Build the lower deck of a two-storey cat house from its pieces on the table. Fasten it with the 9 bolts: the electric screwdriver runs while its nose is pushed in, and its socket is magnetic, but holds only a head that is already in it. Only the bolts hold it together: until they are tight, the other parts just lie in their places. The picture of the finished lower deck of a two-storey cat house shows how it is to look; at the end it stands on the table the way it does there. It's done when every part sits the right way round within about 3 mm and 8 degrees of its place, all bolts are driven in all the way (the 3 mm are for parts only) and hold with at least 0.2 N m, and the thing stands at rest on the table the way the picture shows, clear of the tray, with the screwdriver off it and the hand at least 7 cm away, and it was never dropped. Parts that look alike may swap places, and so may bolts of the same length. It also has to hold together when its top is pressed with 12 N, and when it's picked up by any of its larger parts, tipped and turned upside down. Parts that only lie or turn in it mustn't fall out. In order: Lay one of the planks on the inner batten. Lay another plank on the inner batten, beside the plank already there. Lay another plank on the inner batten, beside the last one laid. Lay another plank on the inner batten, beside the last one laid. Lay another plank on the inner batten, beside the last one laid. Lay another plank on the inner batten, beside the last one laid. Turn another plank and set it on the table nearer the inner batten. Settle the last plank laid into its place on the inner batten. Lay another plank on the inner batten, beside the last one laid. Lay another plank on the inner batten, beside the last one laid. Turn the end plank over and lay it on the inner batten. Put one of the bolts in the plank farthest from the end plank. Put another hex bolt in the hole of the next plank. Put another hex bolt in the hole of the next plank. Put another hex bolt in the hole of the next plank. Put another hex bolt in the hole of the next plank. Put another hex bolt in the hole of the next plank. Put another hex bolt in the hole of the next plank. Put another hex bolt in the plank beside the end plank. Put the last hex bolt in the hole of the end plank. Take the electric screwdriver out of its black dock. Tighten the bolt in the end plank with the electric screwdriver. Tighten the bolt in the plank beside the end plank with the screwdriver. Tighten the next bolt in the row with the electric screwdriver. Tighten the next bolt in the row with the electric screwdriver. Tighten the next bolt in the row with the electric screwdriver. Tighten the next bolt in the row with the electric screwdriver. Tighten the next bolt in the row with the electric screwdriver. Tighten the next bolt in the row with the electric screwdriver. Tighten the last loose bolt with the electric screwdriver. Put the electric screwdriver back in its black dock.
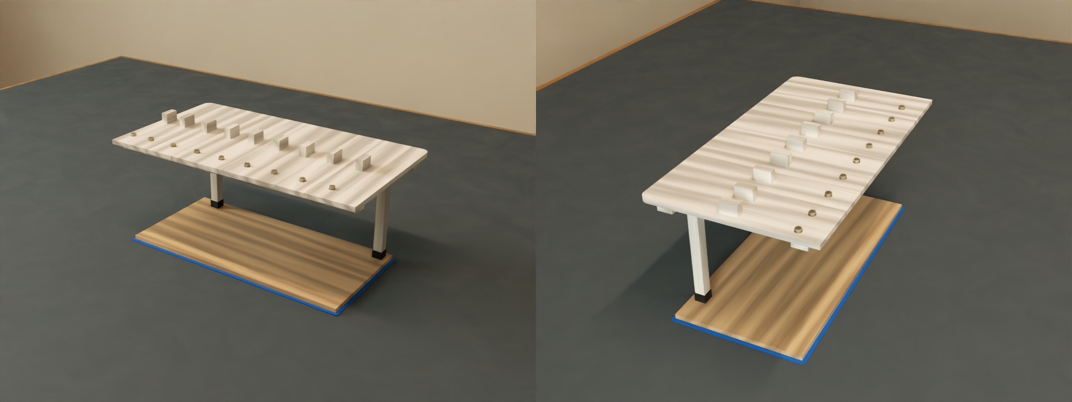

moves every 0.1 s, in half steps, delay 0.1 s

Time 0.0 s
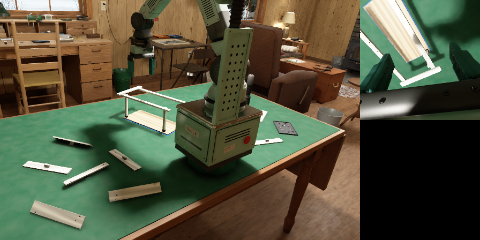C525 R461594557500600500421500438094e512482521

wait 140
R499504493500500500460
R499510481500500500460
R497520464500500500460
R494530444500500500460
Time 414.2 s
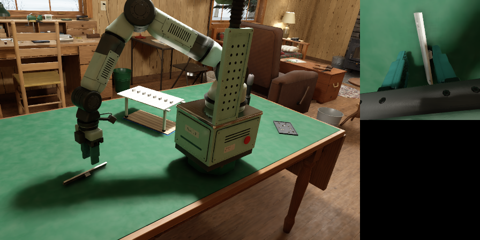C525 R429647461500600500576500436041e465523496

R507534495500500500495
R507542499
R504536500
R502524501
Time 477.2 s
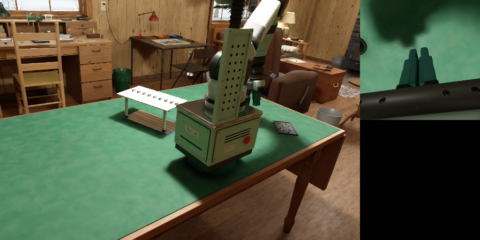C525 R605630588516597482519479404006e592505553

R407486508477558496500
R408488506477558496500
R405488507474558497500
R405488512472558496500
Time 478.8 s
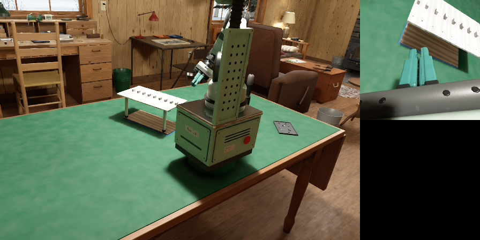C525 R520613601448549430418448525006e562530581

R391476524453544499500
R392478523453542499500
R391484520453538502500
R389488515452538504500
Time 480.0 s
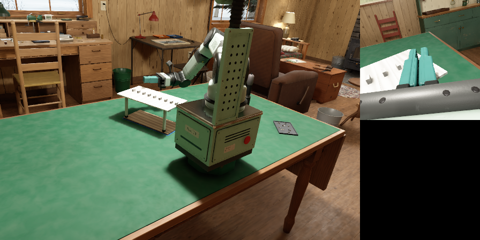C525 R457614604410495457456499590006e545555589

R492522493
R497514496
R498506499
R500502500
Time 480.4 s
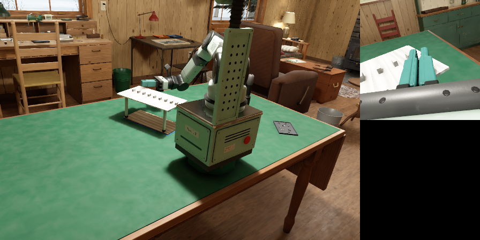C525 R456618603410495457457500590006e543558589

hold
hold
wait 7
R499504502
R499506502
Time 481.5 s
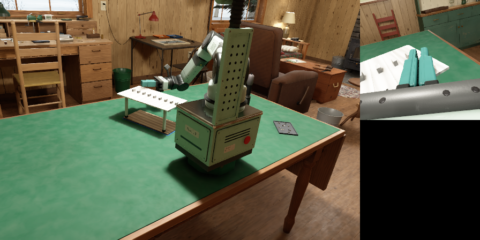C525 R456618603410495457457500590006e543558589

R500506500
R500504500
hold
R502502501
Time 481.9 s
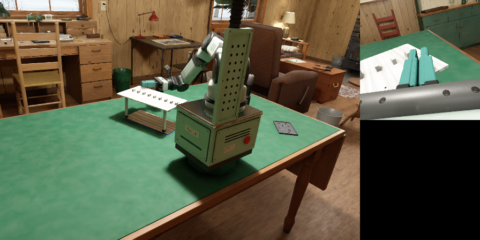C525 R455619603410495457457500590006e543559589

R500502500
R500504500
R498502499
hold
R501502498
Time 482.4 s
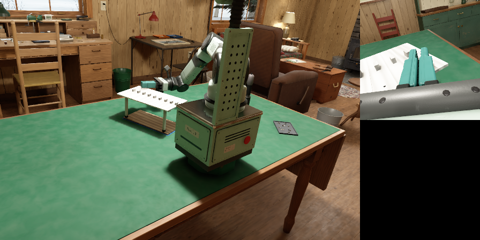C525 R455620604410495457457500590006e543560589

hold
R500504500
R500506500
R500506500
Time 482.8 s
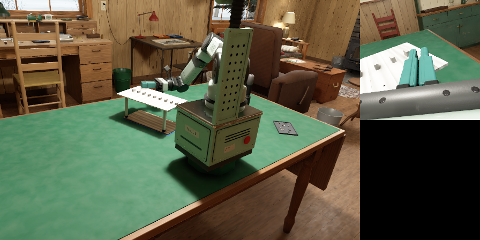C525 R455620604410495458458500591006e543560589

R500506500
hold
hold
hold
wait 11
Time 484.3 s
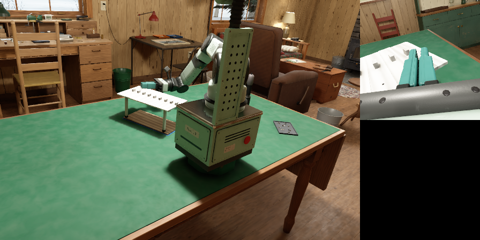C525 R455621604410495457457500590006e542561589

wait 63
R500502500
hold
hold
hold
hold
hold
hold
hold
hold
hold
hold
hold
hold
hold
hold
hold
hold
hold
hold
hold
hold
hold
hold
hold
hold
hold
hold
hold
hold
hold
hold
hold
hold
hold
hold
hold
hold
hold
hold
hold
R500500500
hold
hold
hold
hold
hold
hold
hold
hold
hold
hold
hold
hold
hold
hold
hold
hold
hold
hold
hold
hold
hold
hold
hold
hold
hold
hold
hold
hold
hold
hold
hold
hold
hold
hold
hold
hold
hold
hold
hold
hold
hold
hold
hold
hold
R501500498500500500514
R501500498500500500507
hold
hold
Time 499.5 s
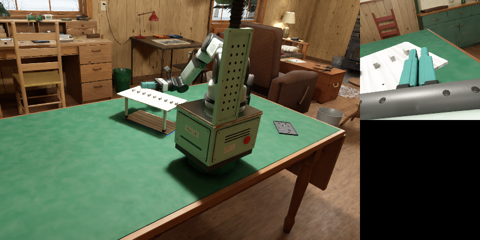C525 R455621604410495458458500591006e543561589

hold
R505490503
R513478505500500500515
R533472507
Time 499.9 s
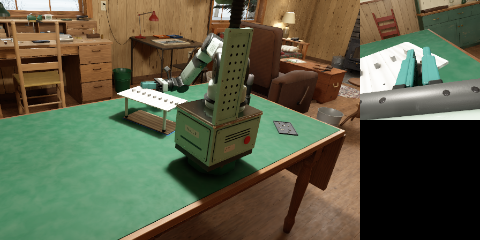C525 R456621603410495457457500590013e543560589

R555470508504498497500
R579478505510494494500
R597486498515490490500
R608498491520486484500
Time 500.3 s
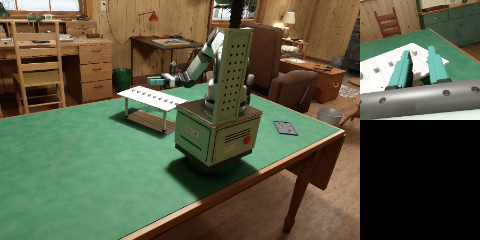C525 R467614605410499456456497590028e550552588

R609506485524484481500
R612514479528480481500e541450484
R614518476529478480500
R612520475528478481500
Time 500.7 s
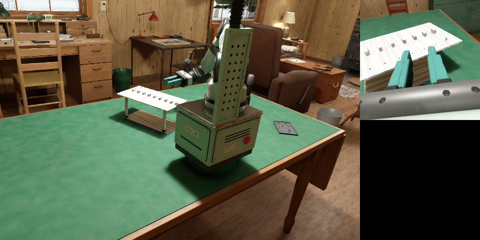C525 R488615603415515449447490584028e559541586

R606520474530478482500
R608520473530476482500
R608518475529474484500
R608518475529472484500
